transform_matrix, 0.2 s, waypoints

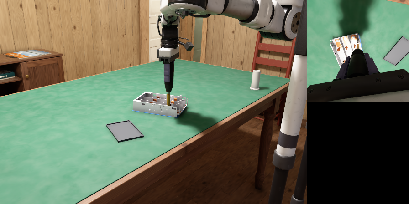R 606 91 923, 1 0 -100, -35 94 -1, 36. Base. Camera -87 933 1224, 64 -69 -35, -73 -68 0
matrix: -0.936 -0.352 0.007 0.606 -0.352 0.936 -0.004 0.091 -0.006 -0.006 -1.000 0.923; gripper: 0.036
base: 0.000 0.000 0.000

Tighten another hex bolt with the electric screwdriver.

matrix: -0.933 -0.361 0.000 0.606 -0.361 0.933 0.000 0.092 0.000 0.000 -1.000 0.918; gripper: 0.000
